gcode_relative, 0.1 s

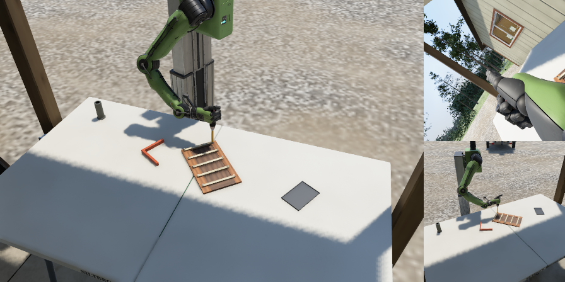R 309 -224 205, 53 84 10, 84 -54 5, 0, tips 66 95 80, 22 35 63, 5 32 59, -12 32 60. Base. Camera 1180 -1316 1197, -50 57 -65, 76 65 -1

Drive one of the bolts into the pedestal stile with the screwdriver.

G91 G1 X0.3 Y0.0 Z-0.4
